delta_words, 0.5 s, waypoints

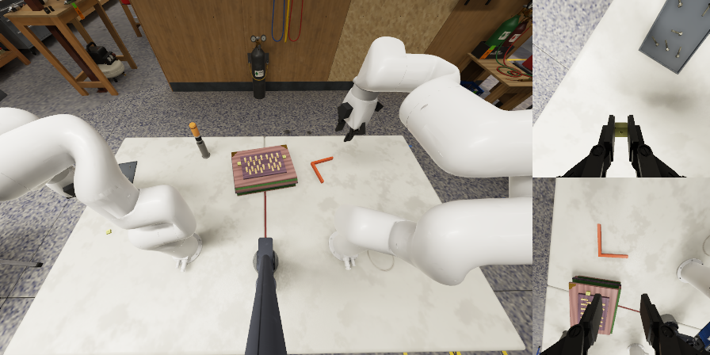R 291 464 495, -1 100 0, 35 0 -94, 50. L -744 679 345, 0 100 1, 76 0 65, 16. Camera 794, 0 85 53, 100 0 0

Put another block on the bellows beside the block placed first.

R right 0 tipaway 0 L right 185 up 24 away 38 cw 26 close 16
